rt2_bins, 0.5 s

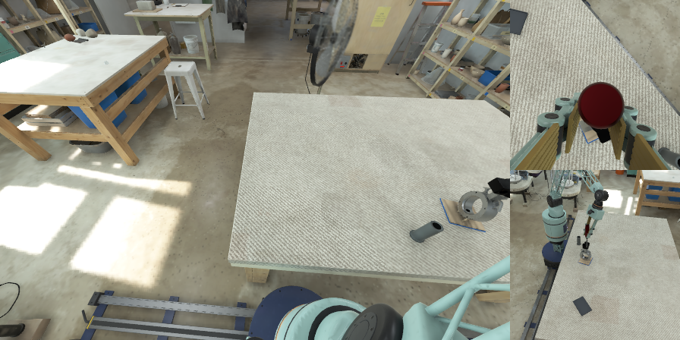R 579 -562 353, -24 -30 -92, -80 60 0, 34. Base. Head 12 50. Camera 55 226 686, 63 13 -77, 21 -98 0

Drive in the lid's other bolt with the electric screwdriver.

0 128 127 124 128 128 128 226 128 128 128 128 128
